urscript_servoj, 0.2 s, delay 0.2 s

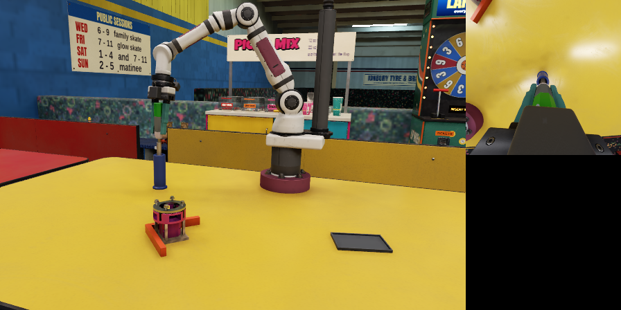R joints 68 24 97 -9 64 -81, 182 -383 192, 14 -3 -99, -16 -99 1, 28. Camera 1145 196 340, -93 -31 -20, -32 95 2
servoj([1.1928, 0.4161, 1.7008, -0.1583, 1.1193, -1.4185])
rq_move(167)

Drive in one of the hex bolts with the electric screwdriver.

servoj([1.1158, 0.3562, 1.5710, -0.2530, 1.3412, -1.3836])
rq_move(254)
